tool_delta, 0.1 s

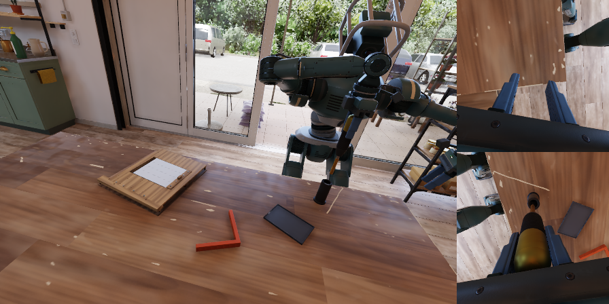R 417 259 622, -1 100 0, -18 0 -98, 36. L 735 402 569, -26 95 16, 52 0 85, 40. Base. Camera 563, 4 51 86, 100 -8 0

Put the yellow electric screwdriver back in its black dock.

R500500498500500500465 L500500500 B500503500
